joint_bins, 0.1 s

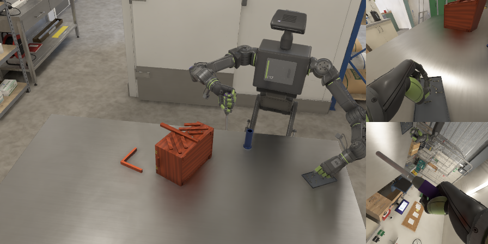R joints 80 42 -53 77 -67 45 58, 676 -159 1167, 94 29 -17, -31 95 -8, 0, tips 36 63 103, 20 36 70, 5 35 69, -9 32 65, -21 38 55. L joints 40 46 -29 69 96 -70 -29, 537 290 812, -18 -42 -89, -83 55 -9, 0, tips 18 -41 105, 20 -53 107, 7 -45 63, -10 -43 56, -22 -42 51. Torso joints 367. Base. Camera 1996 95 2090, -76 -27 -60, -34 94 1

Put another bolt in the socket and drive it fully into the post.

129 125 124 137 123 121 138 0 128 128 128 128 128 128 128 128 128 128 128 128 128 128 128 120 130 132 139 129 138 148 0 128 128 128 128 128 128 128 128 128 128 128 128 128 128 128 128 128 128 128
